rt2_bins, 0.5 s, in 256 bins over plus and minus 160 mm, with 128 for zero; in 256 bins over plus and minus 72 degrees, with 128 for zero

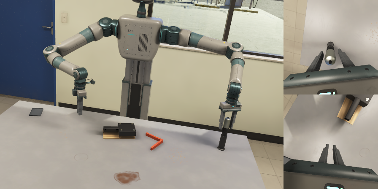R 537 -268 147, 0 0 -100, 83 56 0, 19. L 454 655 162, 0 1 -100, 40 -91 -1, 64. Camera 2166 275 1020, -92 -9 -39, -14 99 10

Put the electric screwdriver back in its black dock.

0 128 128 128 128 128 128 219 128 128 173 128 128 128 128
